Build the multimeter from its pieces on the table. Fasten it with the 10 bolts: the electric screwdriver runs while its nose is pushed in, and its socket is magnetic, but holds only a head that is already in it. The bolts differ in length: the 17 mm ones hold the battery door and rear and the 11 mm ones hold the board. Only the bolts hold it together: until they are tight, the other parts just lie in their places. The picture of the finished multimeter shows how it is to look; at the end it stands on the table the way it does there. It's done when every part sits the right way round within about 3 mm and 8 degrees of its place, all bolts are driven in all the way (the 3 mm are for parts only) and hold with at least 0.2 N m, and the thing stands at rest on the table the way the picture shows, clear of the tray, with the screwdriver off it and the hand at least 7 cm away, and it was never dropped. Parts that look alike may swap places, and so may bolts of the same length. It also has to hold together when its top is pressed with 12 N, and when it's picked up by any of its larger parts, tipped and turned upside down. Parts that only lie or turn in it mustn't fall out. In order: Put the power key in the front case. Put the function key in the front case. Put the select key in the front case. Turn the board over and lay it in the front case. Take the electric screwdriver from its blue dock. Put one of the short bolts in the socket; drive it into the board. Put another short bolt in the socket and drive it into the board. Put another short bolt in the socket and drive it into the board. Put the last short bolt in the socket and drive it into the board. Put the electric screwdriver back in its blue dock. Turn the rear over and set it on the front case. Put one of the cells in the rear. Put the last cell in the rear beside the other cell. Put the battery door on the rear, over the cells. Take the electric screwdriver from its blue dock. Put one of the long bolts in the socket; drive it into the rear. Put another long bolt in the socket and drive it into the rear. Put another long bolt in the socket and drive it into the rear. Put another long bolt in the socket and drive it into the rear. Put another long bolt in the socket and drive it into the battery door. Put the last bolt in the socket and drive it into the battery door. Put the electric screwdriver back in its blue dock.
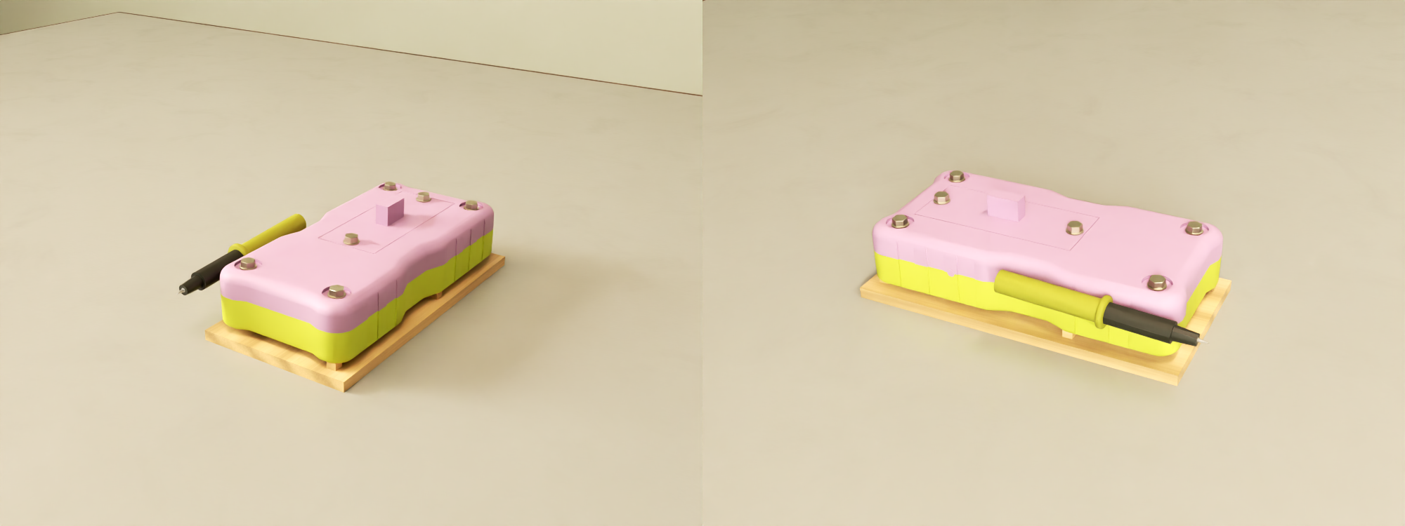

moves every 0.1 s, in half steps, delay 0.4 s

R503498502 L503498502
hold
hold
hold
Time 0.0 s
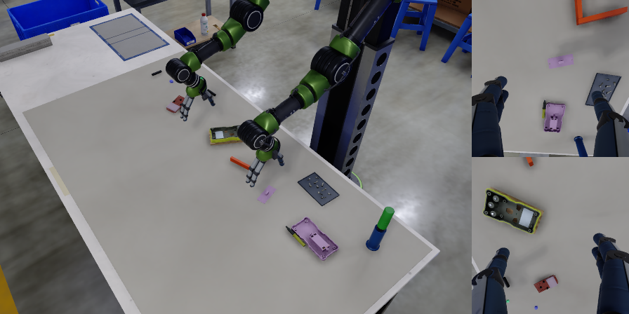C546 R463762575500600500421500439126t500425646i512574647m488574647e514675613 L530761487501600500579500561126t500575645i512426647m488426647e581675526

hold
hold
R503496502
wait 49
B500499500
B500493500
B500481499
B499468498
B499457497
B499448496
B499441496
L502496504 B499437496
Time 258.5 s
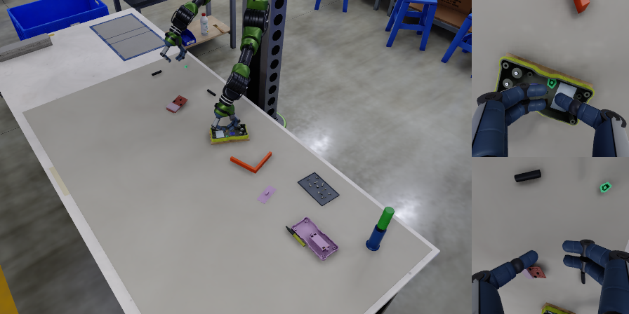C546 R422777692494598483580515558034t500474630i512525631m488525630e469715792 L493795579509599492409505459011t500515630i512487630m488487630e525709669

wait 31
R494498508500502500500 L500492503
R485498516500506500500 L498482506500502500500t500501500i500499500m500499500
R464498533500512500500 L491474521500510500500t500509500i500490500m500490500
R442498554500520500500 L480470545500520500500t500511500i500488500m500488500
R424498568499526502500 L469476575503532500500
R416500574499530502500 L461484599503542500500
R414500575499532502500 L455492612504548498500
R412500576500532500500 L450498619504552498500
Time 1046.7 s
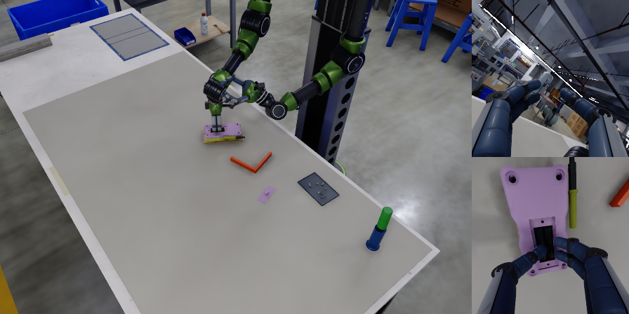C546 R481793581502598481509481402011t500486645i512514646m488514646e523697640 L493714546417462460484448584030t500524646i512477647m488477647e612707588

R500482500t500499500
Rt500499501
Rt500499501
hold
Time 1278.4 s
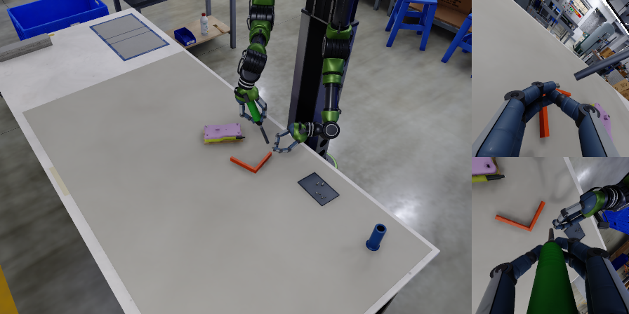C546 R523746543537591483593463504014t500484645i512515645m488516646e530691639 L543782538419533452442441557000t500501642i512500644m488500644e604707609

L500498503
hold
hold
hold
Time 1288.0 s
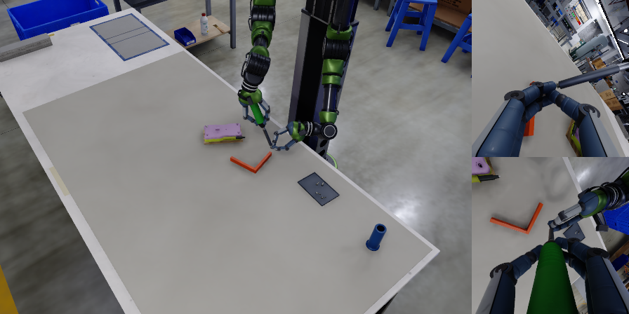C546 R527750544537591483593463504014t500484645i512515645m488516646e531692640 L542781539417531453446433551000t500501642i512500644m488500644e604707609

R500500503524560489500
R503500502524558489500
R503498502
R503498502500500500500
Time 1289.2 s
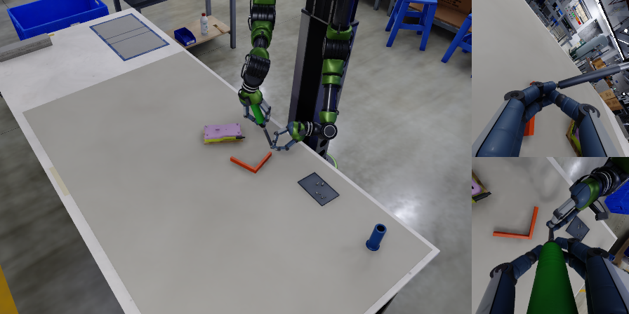C546 R527750544537591483592461491014t500484645i512515645m488516646e531690638 L542781540417531453446433551000t500501642i512500644m488500644e604707609

R502500504473440512500
R502500504476444511500
R501500506
R499500504501504498500
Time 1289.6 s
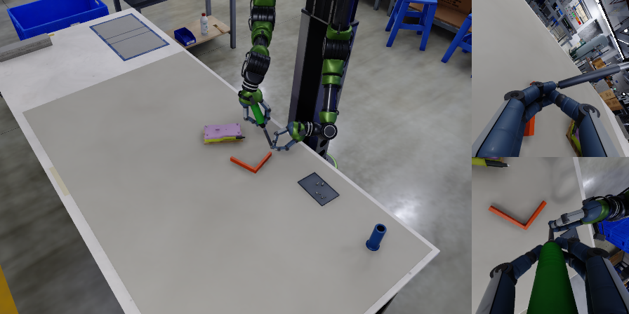C546 R527750543537591483590470532014t500484645i512515645m488516646e531695645 L542781539417531453446433551000t500501642i512500644m488500644e604707609

R500500503515538491500
R502500501524558489500
R503500502527562488500
R503498502527562488500
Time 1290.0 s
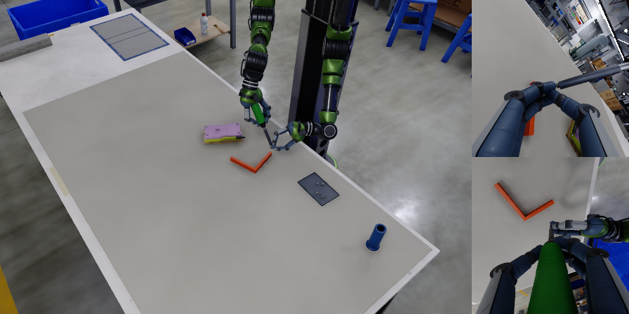C546 R527750544536591482583477551014t500484645i512515645m488516646e531697649 L542781540417531453446433551000t500501642i512500644m488500644e604707609

R502498504520552490500
R502500504512532494500
hold
R502500504503504500500
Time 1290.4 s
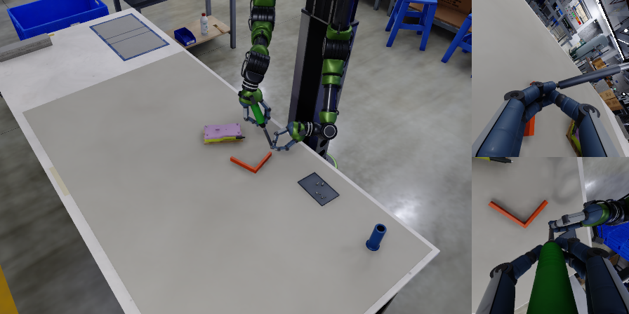C546 R527750544537591483592466520014t500484645i512515645m488516646e531693643 L542781539417531453446433551000t500501642i512500644m488500644e604707608

hold
hold
hold
hold
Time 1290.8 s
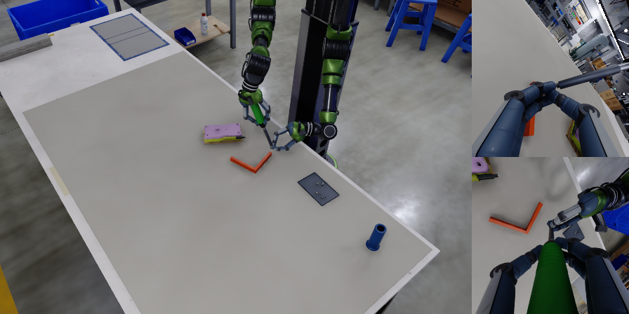C546 R527750544537591482593463505014t500484645i512515645m488516646e531692640 L542781539417531453446433551000t500501642i512500644m488500644e604707609

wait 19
R499498502
R499496502
R499494502
hold
R500494503
R500496503
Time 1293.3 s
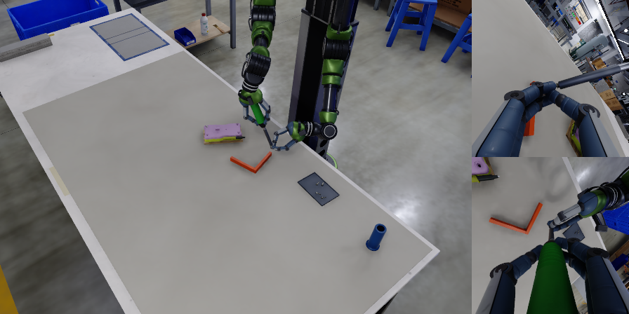C546 R527750544537591483593463504014t500484645i512515645m488516646e531692640 L542781539417531453446433551000t500501642i512500644m488500644e604707609

R502498501
R502500501496492502500
R502500501488472506500
R502500504480454510500
R500502503476442511500
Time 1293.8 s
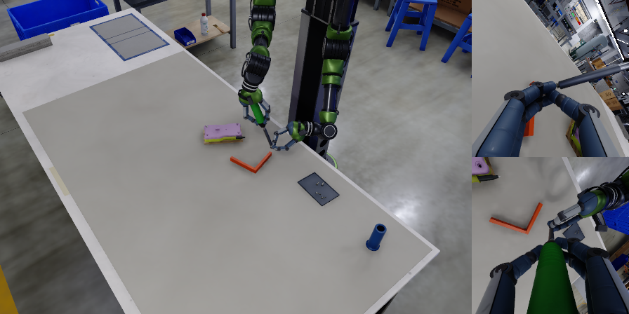C546 R527750544537591483593463504014t500484645i512515645m488516646e531692640 L542781539417531453446433551000t500501642i512500644m488500644e604707609

R500500503475440513500
R500500500476442511500m500476489
R502500501483460509500
R502500501497498500500
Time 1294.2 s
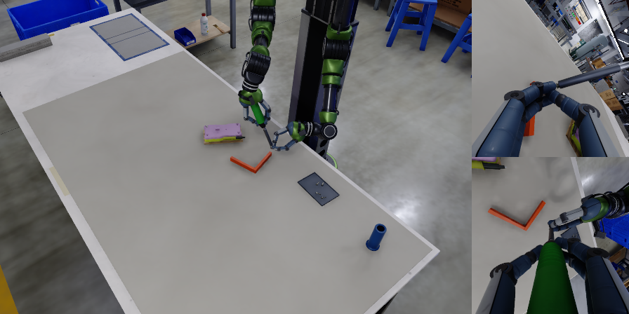C546 R527750543537591483590470533014t500484645i512515645m488516646e531694644 L542781539417531453446433551000t500501642i512500644m488500644e604707609

R502500504512534494500
R501500506521556489500
R501500506525562487500
R501500506525564487500
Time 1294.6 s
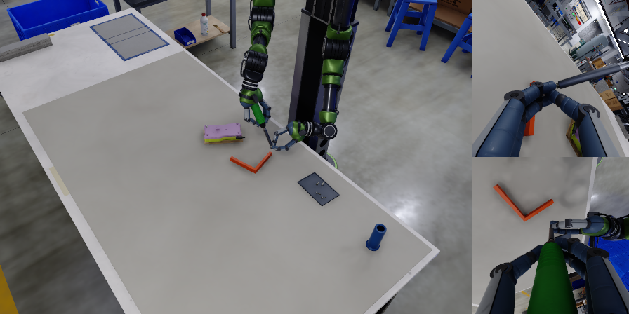C546 R527750543536592482582478552014t500484645i512515645m488516646e531696648 L542781539417531453446433551000t500501642i512500644m488500644e604707608

R500498503527564488500
R502498501527564488500
R503498500528564487500
R504498501528564487500
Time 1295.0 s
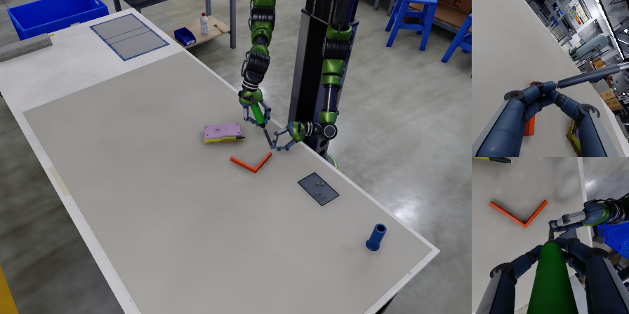C546 R527750543537591482592466519014t500484645i512515645m488516646e531693643 L542781539417531453446433551000t500501642i512500644m488500644e604707609

R505498504527562488500
R502498507524558489500
R501500508516540492500
R501500506500502500500
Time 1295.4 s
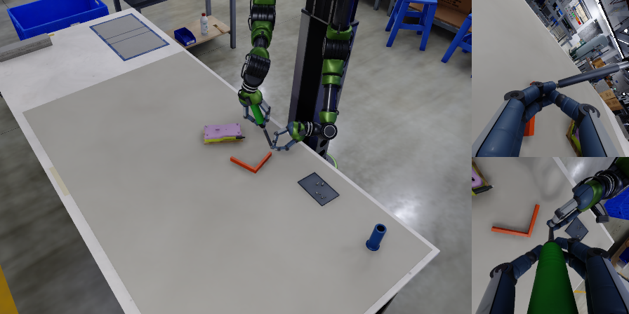C546 R527750543538591483587459473014t500484645i512515645m488516646e530688635 L542781539417531453446433551000t500501642i512500644m488500644e604707609

R500500503487466507500
R499500502479444511500
R502500501475438513500
R503500502475440513500
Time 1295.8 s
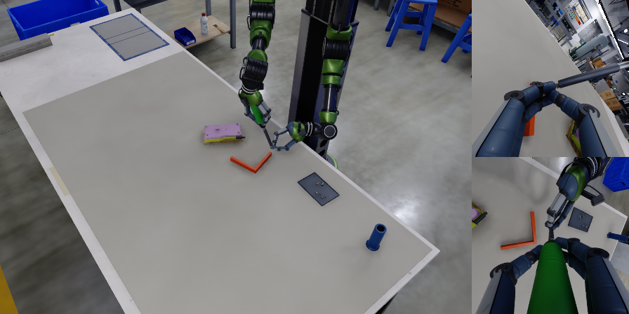C546 R527750544538591482578459453014t500484645i512515645m488516646e529685631 L542781539417531453446433551000t500501642i512500644m488500644e604707609

R505500504479448511500
R502502504487468507500
R502504504
R502504504497496500500
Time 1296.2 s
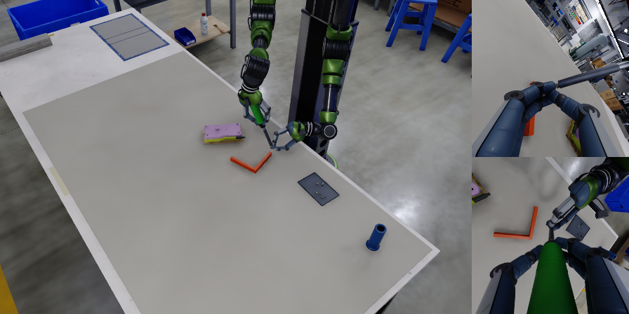C546 R527750543537591483591461488014t500484645i512515645m488516646e531689637 L542781539417531453446433551000t500501642i512500644m488500644e604707609

hold
hold
hold
hold
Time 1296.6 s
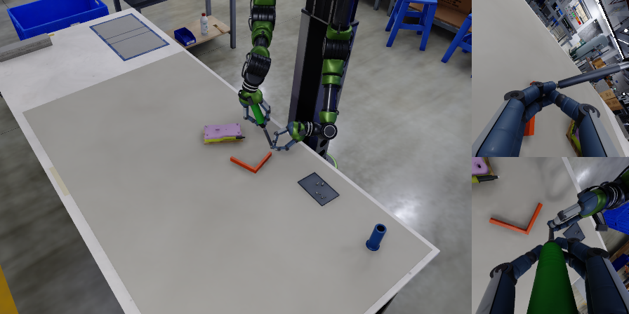C546 R527750544537591483593463504014t500484645i512515645m488516646e531692640 L542781539417531453446433551000t500501642i512500644m488500644e604707609

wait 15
Ri500483493
hold
hold
R502498504
R499492504
R496486505
R495482503
R495478503
hold
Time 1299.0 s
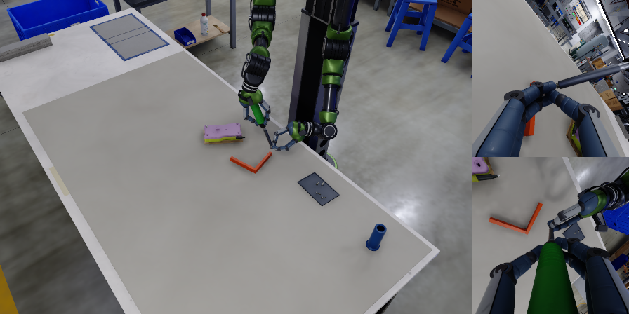C546 R527750544537591483593463504014t500484645i512515645m488516646e531692640 L542781539417531453446433551000t500501642i512500644m488500644e604707609

Rt500524489
hold
hold
hold
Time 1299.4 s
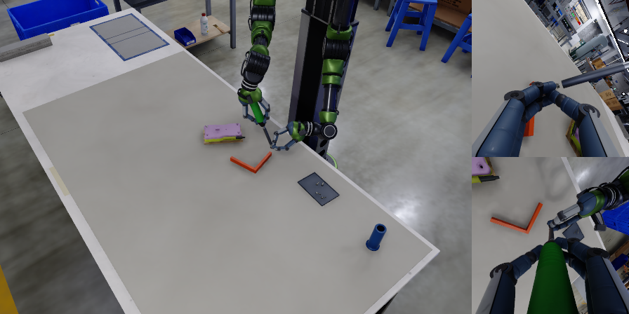C546 R526748544537591483593463504014t500484645i512515645m488516646e531692640 L542781539417531453446433551000t500501642i512500644m488500644e604707609

R499496504m500477489
R498496503
R496492502t500523489
R493490499 L500500503
R490486497501498498500
R488486499
hold
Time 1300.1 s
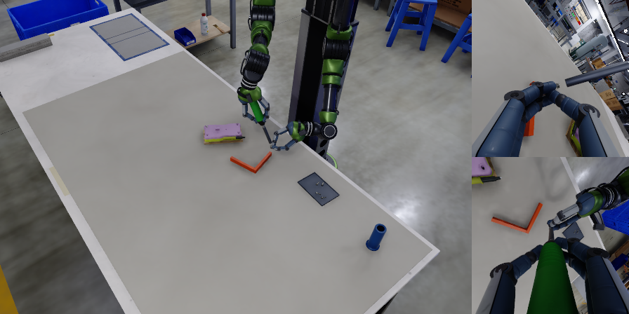C546 R526747544537591483593463504014t500484645i512515645m488516646e531692640 L542781539417531453446433551000t500501642i512500644m488500644e604707609

hold
R500496503
Rt500524489
R500496503
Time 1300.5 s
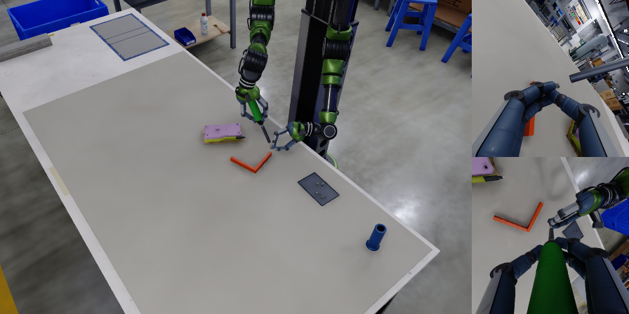C546 R524746543538591484592462505014t500484645i512515645m488516646e530691639 L542781539417531453446433551000t500501642i512500644m488500644e604707608

hold
hold
hold
hold
Rt500523489
hold
hold
hold
hold
hold
Rt500524489
hold
hold
hold
hold
hold
Rt500523489i500484494
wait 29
R502500504
R505506504
R508514506
R509520505
R506518505
R505510504
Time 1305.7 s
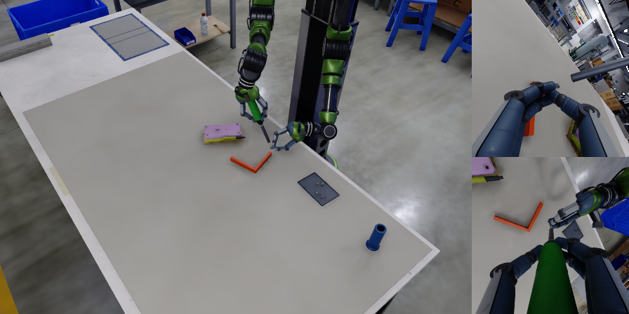C546 R524746543538591484592462505014t500484645i512515646m488516646e530691639 L542781539417531453446433551000t500501642i512500644m488500644e604707608

L500496503
hold
hold
hold
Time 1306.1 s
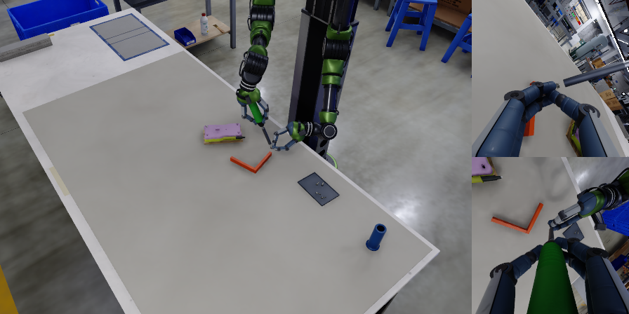C546 R526749544538591484592462505014t500484645i512515646m488516646e530691639 L542781539417531453446433551000t500501642i512500644m488500644e604707608

hold
hold
hold
hold
hold
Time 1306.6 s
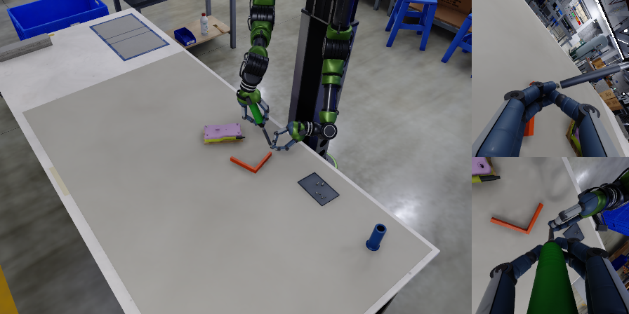C546 R526750544538591484592462505014t500484645i512515646m488516646e530691639 L542781539417531453446433551000t500501642i512500644m488500644e604707609

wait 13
R500498503
R502498501
R503500502
R503500502
hold
R500500503501504498500
R502500504508522496500
R501498506518542494500
R499498504523556490500
R499498502527560488500
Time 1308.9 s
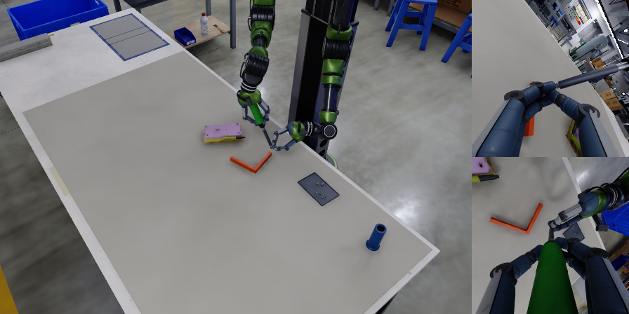C546 R526750543538591484592462504014t500484645i512515646m488516646e531691639 L542781539417531453446433551000t500501642i512500644m488500644e604707609

R499498502526558490500
R500496503522550492500
R500494503507516498500
R500494503491478505500
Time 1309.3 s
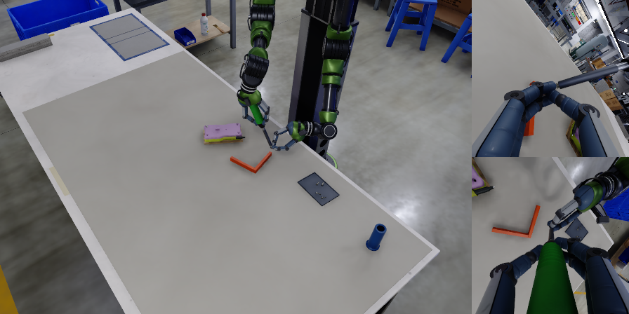C546 R526750544538591483589459479014t500484645i512515646m488516646e530687634 L542781539417531453446433551000t500501642i512500644m488500644e604707609

R499494504479448511500
R499496504473438512500
R498496503473436512500
R496498502473436512500
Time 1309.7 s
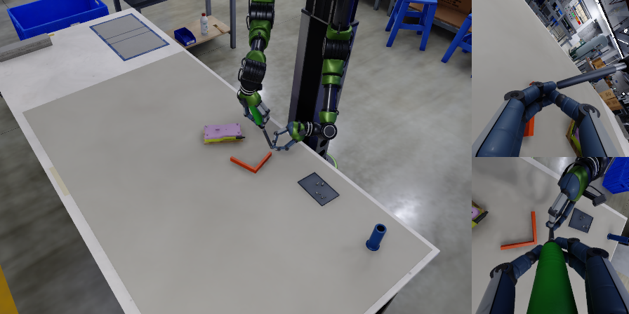C546 R526751543539591484579458455014t500484645i512515646m488516646e529685631 L542781539417531453446433551000t500501642i512500644m488500644e604707609

R497496500473436512500
R499496502472438513500
R500496503472438513500
R502496504473438512500
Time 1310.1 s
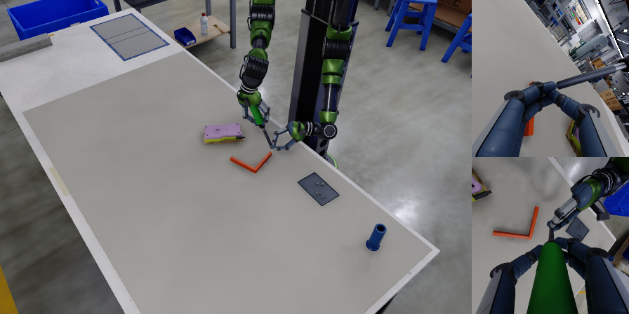C546 R526751543539591484591460493014t500484645i512515646m488516646e530690638 L542781540417531453446433551000t500501642i512500644m488500644e604707609

R500496503474442510500
R500496503480454510500
R499496504493488502500
R499496504509524495500
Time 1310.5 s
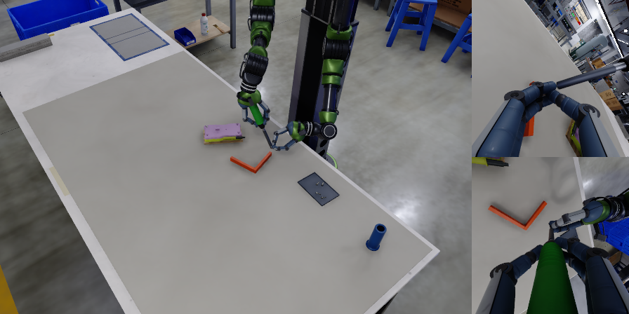C546 R526751543538591484589469533014t500484645i512515646m488516646e531694645 L542781539417531453446433551000t500501642i512500644m488500644e604707609

R499496504520552490500
R500496503526560490500
R500496503526562490500
R500496503525556491500
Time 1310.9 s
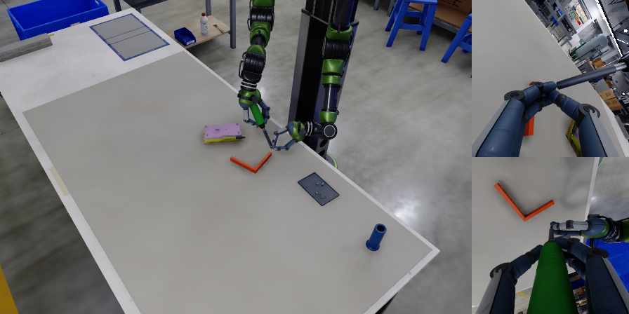C546 R526751543538591484581476553014t500484645i512515646m488516646e531696647 L542781540417531453446433551000t500501642i512500644m488500644e604707609

R499496504518540494500m500478489
R500496503t500522490
R500498503
hold
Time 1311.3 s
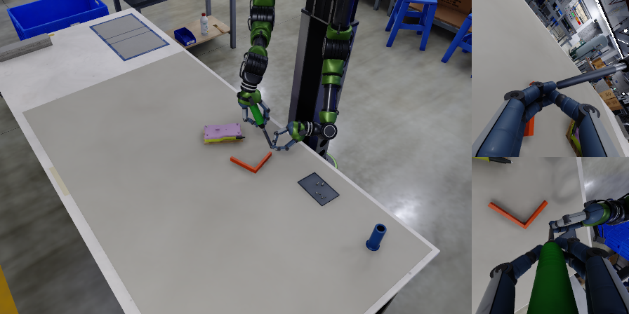C546 R526751543538591483592465519014t500484645i512515646m488516646e531692641 L542781539417531453446433551000t500501642i512500644m488500644e604707609

hold
hold
hold
hold
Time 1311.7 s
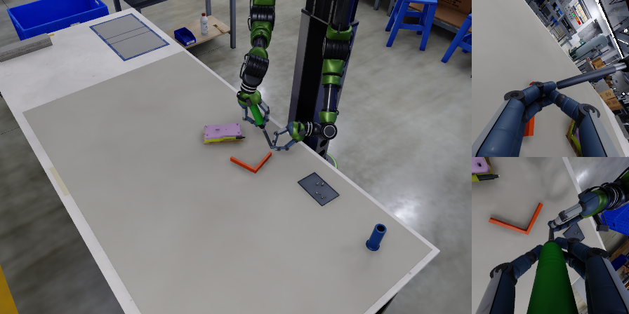C546 R526751543538591484592462505014t500484645i512515646m488516646e531691639 L542781539417531453446433551000t500501642i512500644m488500644e604707609

hold
hold
hold
hold
Ri500484493
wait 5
Rt500523489
hold
hold
Rm500477489 Lt500479486i500516491m500517490
Lt500484491i500512494m500512493
Lt500490495i500508497m500508496
Lt500493497i500505498m500505497
Lt500495498i500503499m500505498
Lt500496498i500502499m500504498
L500500503t500497499m500504499
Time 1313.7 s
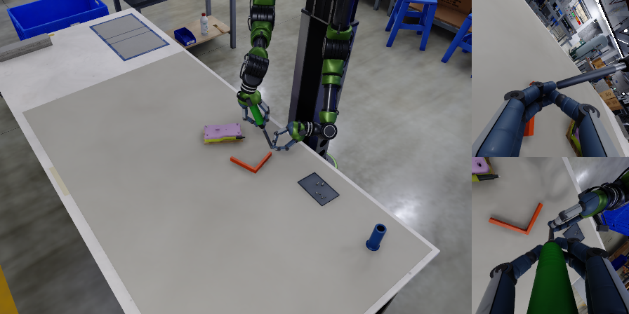C546 R526751543538591484592462505014t500484645i512515646m488516646e531691639 L542781539417531453446433551000t500501643i512500644m488499645e604707609

L502502501t500498499i500501499m500503498
L502506501i500501500m500503499
L504512501t500498500
L507518501t500498500i500501500
L508518499
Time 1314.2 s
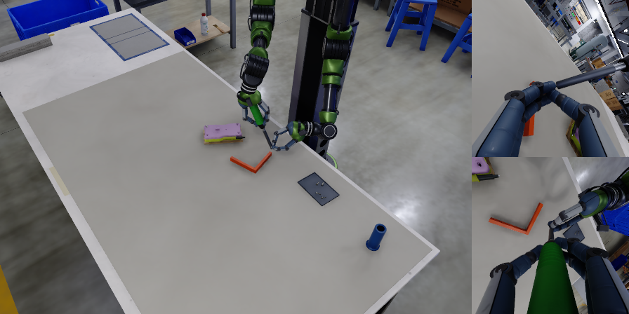C546 R526751543538591484592462505014t500484645i512515646m488516646e531691639 L542781539417531453446433551000t500502643i512499645m488497646e604707608

L507516498t500499500i500501500m500502499
L504510498t500501500i500499500m500501499
hold
Lt500499500i500499500
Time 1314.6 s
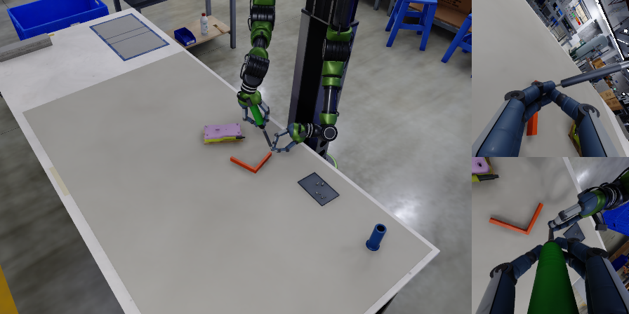C546 R526751543538591484593462504014t500484645i512515646m488516646e531691639 L543784539417531453446433551000t500502644i512499645m488497646e604707604

Lt500498499i500501500m500503499
Li500501500
Lt500499500m500502499
Li500500501
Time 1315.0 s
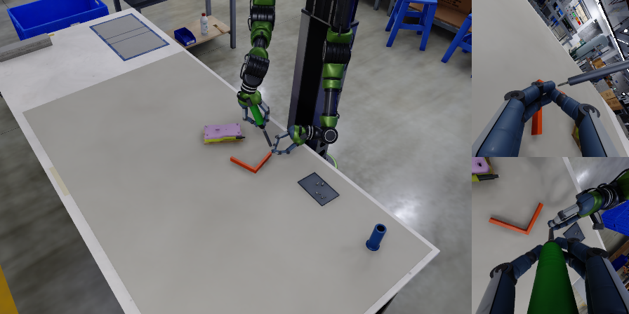C546 R526751543538591484592462505014t500484645i512515646m488516646e531691639 L543785539417531453446433551000t500502644i512499645m488497646e604707602

Li500499500
Lt500501500i500499500m500502499
Li500499500m500501500
Lt500499500m500502499
Li500501500
Lt500499500
Lt500501500i500499500
Lm500501499
Li500499500
Lt500499499i500501500m500502499
Lt500498499m500503499
hold
hold
Lt500499500
hold
hold
Lm500502499
Li500499500
hold
hold
Li500501500
Li500501500
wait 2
Lt500499500i500499500
Lt500499500
Lt500499500m500502500
Lt500501500
hold
Lm500502499
Lt500499500
hold
